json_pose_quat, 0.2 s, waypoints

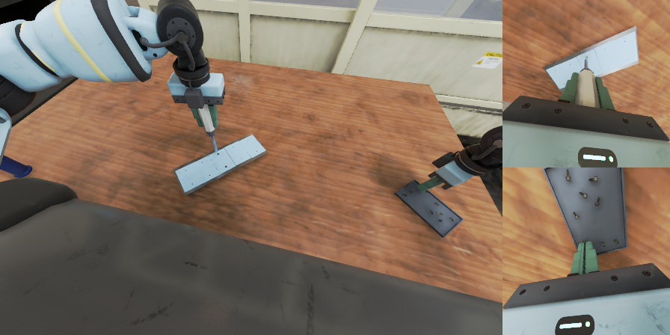R 526 -446 786, 0 0 -100, -62 78 0, 2. L 508 208 923, 0 0 -100, 16 -99 0, 30. Base. Camera 198 15 1245, 51 12 -85, 22 -97 0
{"right": {"position": [0.526, -0.446, 0.786], "rotation": [0.001, 0.330, -0.944, -0.001], "gripper": 0.002}, "left": {"position": [0.508, 0.208, 0.923], "rotation": [0.002, 0.997, 0.082, -0.002], "gripper": 0.030}, "base": [0.000, 0.000, 0.000]}

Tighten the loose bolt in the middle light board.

{"right": {"position": [0.525, -0.446, 0.786], "gripper": 0.000}, "left": {"position": [0.508, 0.207, 0.923], "rotation": [0.002, 0.997, 0.082, -0.003], "gripper": 0.014}}
